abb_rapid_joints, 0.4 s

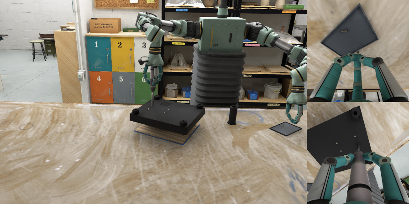R joints 111 54 -119 80 -107 95 -21, 544 -429 241, 2 -3 -100, -97 -24 -1, 23, tips 0 -18 146, 19 11 146, -17 9 146. L joints 62 47 -74 87 -143 84 135, 585 313 60, 28 -1 -96, -46 88 -14, 0, tips 0 4 145, 4 -2 145, -5 -4 147. Torso joints 386. Base. Camera 1805 -383 641, -93 -3 -38, -4 100 1
T_ROB_R: MoveAbsJ [110.6,53.6,-119.5,79.7,-106.7,95.3,-20.6], vmax, fine, tool0;
T_ROB_R: g_MoveTo 23.3;
T_ROB_R: Set_thumb [0.0,-18.3,145.9];
T_ROB_R: Set_index [18.8,10.7,146.1];
T_ROB_R: Set_middle [-16.7,9.1,146.4];
T_ROB_L: MoveAbsJ [61.7,47.1,-74.2,87.0,-143.3,84.2,135.4], vmax, fine, tool0;
T_ROB_L: g_MoveTo 0.0;
T_ROB_L: Set_thumb [0.0,3.7,145.1];
T_ROB_L: Set_index [4.2,-2.2,145.1];
T_ROB_L: Set_middle [-5.3,-3.8,146.8];
Set_torso [386.4];
Set_base [0.0,0.0,0.0];

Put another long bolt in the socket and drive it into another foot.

T_ROB_R: MoveAbsJ [107.4,53.6,-118.8,79.0,-106.3,92.6,-19.8], vmax, fine, tool0;
T_ROB_R: g_MoveTo 21.9;
T_ROB_R: Set_thumb [1.0,9.6,128.9];
T_ROB_R: Set_index [-20.1,-8.3,113.0];
T_ROB_R: Set_middle [23.0,-10.2,112.4];
T_ROB_L: MoveAbsJ [61.8,46.8,-74.2,86.6,-143.3,84.2,135.2], vmax, fine, tool0;
T_ROB_L: g_MoveTo 48.6;
T_ROB_L: Set_thumb [0.0,-25.4,121.8];
T_ROB_L: Set_index [-30.2,17.3,108.7];
T_ROB_L: Set_middle [32.4,18.5,106.3];
Set_base [-0.1,0.0,0.0];
